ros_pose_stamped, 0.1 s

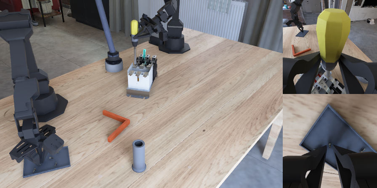R 363 -639 17, -1 0 -100, -28 96 0, 13. L 221 -51 257, -33 -80 -50, -93 38 -1, 30. Camera 1019 -832 664, -59 60 -54, 72 69 -1
right_pose: {position: {x: 0.3627, y: -0.6390, z: 0.0173}, orientation: {x: 0.141, y: -0.990, z: 0.001, w: 0.003}}
right_gripper: {position: 0.0130}
left_pose: {position: {x: 0.2211, y: -0.0509, z: 0.2573}, orientation: {x: 0.481, y: -0.719, z: 0.282, w: 0.416}}
left_gripper: {position: 0.0301}

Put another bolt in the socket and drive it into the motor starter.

right_pose: {position: {x: 0.3625, y: -0.6390, z: 0.0150}, orientation: {x: 0.141, y: -0.990, z: 0.001, w: 0.003}}
left_pose: {position: {x: 0.2209, y: -0.0509, z: 0.2569}, orientation: {x: 0.481, y: -0.719, z: 0.282, w: 0.416}}
left_gripper: {position: 0.0201}
